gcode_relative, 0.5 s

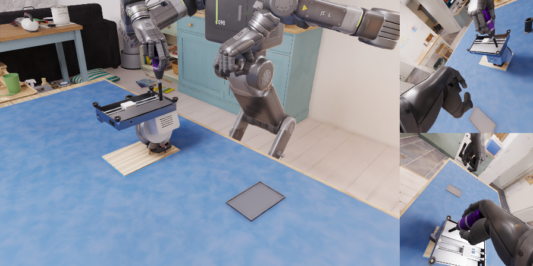R 449 33 314, -4 2 -100, 18 98 1, 27, tips 14 28 124, 24 70 125, 6 71 125, -10 43 56, -22 42 51. L 401 296 322, 0 0 -100, -82 57 0, 3, tips 18 -33 106, 18 -60 108, 7 -43 74, -10 -40 66, -22 -39 59. Base. Camera 1058 834 621, -62 -62 -49, -71 70 0

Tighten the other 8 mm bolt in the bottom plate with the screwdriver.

T1 G91 G1 X-2.0 Y0.5 Z-0.2 A-0.1 B0.2 C17.9 S12.3
